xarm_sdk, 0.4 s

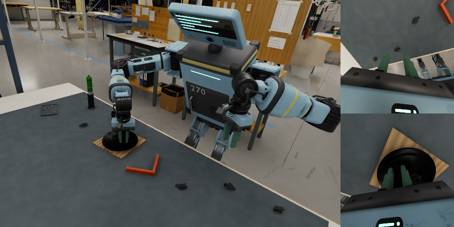R 495 -226 809, 0 0 -100, 74 -67 0, 21. L 448 287 1046, -1 0 -100, -51 -86 0, 37. Base. Camera 1098 475 1466, -72 -51 -47, -61 78 10
right.set_servo_cartesian([494.5, -226.2, 808.6, 179.9, -0.1, 48.2])
right.set_gripper_position(161)
left.set_servo_cartesian([448.1, 287.1, 1045.7, 180.0, 0.4, -30.4])
left.set_gripper_position(283)
base.move(0.0, 0.0, 0.0)

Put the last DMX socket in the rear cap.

right.set_servo_cartesian([495.4, -226.4, 805.6, 179.8, -0.4, 48.1])
right.set_gripper_position(0)
left.set_servo_cartesian([448.3, 286.9, 1045.7, 179.9, 0.4, -30.4])
base.move(0.0, -0.1, 0.0)
